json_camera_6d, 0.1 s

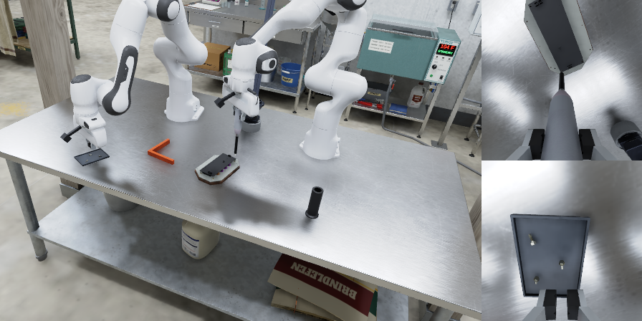R -605 -62 1472, -9 84 54, -72 -43 55, 10. L -7 -177 1408, -9 84 53, -56 -49 67, 32. Camera 842, 8 -84 -54
{"right": {"position": [-0.605, -0.062, 1.472], "rotation": [-0.687, 0.339, -0.643, -0.721, -0.425, 0.547], "gripper": 0.010}, "left": {"position": [-0.007, -0.177, 1.408], "rotation": [-0.825, 0.238, -0.512, -0.558, -0.486, 0.673], "gripper": 0.032}}

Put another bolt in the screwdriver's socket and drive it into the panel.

{"right": {"position": [-0.607, -0.053, 1.479], "rotation": [-0.661, 0.354, -0.661, -0.745, -0.413, 0.524], "gripper": 0.010}, "left": {"position": [-0.008, -0.172, 1.411], "rotation": [-0.825, 0.238, -0.512, -0.558, -0.486, 0.673], "gripper": 0.000}}
